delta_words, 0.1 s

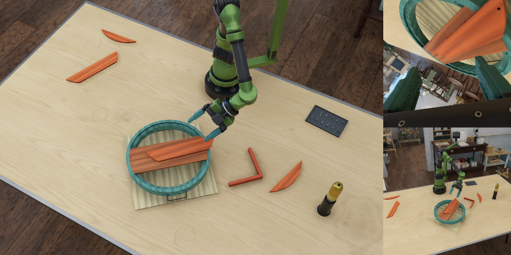R 22 1296 881, -73 66 -18, 64 58 -50, 80. Camera 1468, 0 83 56, 100 1 0

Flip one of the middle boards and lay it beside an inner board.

R left 23 up 7 near 10 tipnear 5 cw 9 tipright 14
